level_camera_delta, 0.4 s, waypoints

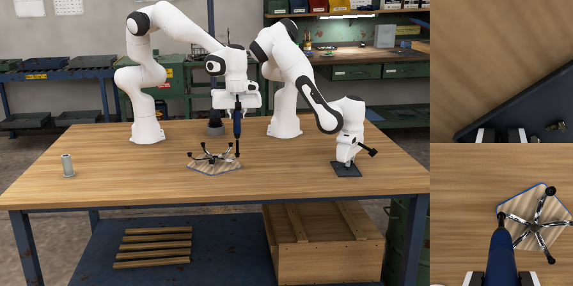R 71 499 1622, -1 100 0, -100 -1 -1, 31. L 542 717 1591, 0 100 0, -63 0 -77, 11. Camera 1493, -1 36 93, 100 4 0

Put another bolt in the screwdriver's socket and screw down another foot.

R500504500501500499469 L500502500500501500500
